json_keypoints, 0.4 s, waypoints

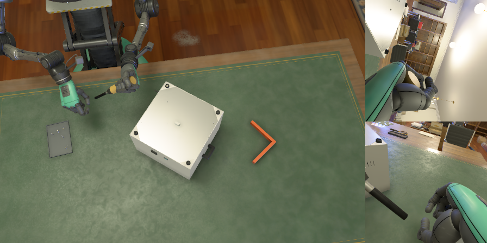R 544 18 143, 12 40 -91, 99 -10 9, 2, tips 18 34 106, 18 60 108, 6 43 74, -10 40 66, -22 39 60. L 559 170 327, 50 -45 74, -86 -34 37, 0, tips 36 -63 103, 20 -36 70, 5 -34 70, -9 -33 63, -22 -31 60. Base. Camera 1095 311 1296, -36 5 -93, 14 99 0
{"right": {"points": [529.1, -29.3, 251.9, 532.5, 19.2, 141.6, 554.7, 17.1, 143.6], "thumb": [17.5, 34.1, 106.2], "index": [18.1, 60.0, 107.7], "middle": [6.3, 43.2, 73.8], "ring": [-9.7, 40.2, 66.2], "little": [-21.6, 38.7, 60.0]}, "left": {"points": [499.7, 224.5, 238.4, 550.7, 166.8, 331.0, 568.0, 173.7, 323.6], "thumb": [35.9, -63.2, 102.5], "index": [19.8, -35.6, 70.2], "middle": [5.1, -34.4, 69.5], "ring": [-9.2, -32.8, 62.7], "little": [-22.0, -31.4, 59.8]}, "base": [0.0, 0.0, 0.000]}

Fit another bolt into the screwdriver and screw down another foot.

{"right": {"points": [540.4, -111.2, 195.4, 554.8, -70.4, 82.9, 573.9, -81.2, 83.6], "thumb": [16.8, 34.2, 106.1], "index": [17.9, 59.8, 107.6], "middle": [6.3, 43.3, 73.5], "ring": [-9.8, 41.0, 65.5], "little": [-21.5, 38.7, 60.0]}, "left": {"points": [461.4, 164.1, 153.9, 555.2, 141.8, 226.0, 566.3, 148.9, 211.0], "thumb": [34.6, -65.2, 101.5], "index": [21.6, -43.6, 57.1], "middle": [5.1, -44.4, 60.5], "ring": [-9.2, -41.8, 55.7], "little": [-21.9, -41.3, 48.3]}, "base": [-0.1, -0.2, 0.000]}
